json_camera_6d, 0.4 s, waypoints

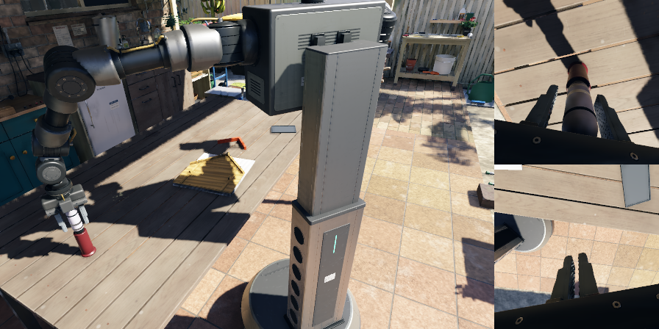R 259 -380 1431, 4 86 51, 12 -52 85, 7. L -550 189 963, 4 86 52, 81 -33 48, 52. Base. Camera 767, -4 -86 -51
{"right": {"position": [0.259, -0.380, 1.431], "rotation": [-0.992, -0.025, 0.125, 0.120, -0.516, 0.848], "gripper": 0.007}, "left": {"position": [-0.550, 0.189, 0.963], "rotation": [-0.581, -0.402, 0.708, 0.813, -0.327, 0.481], "gripper": 0.052}, "base": [0.000, 0.000, 0.000]}

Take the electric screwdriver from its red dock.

{"right": {"position": [0.259, -0.380, 1.431], "rotation": [-0.993, -0.018, 0.116, 0.109, -0.516, 0.850], "gripper": 0.009}, "left": {"position": [-0.550, 0.189, 0.963], "rotation": [-0.580, -0.403, 0.707, 0.814, -0.326, 0.481], "gripper": 0.012}, "base": [0.000, 0.000, 0.001]}
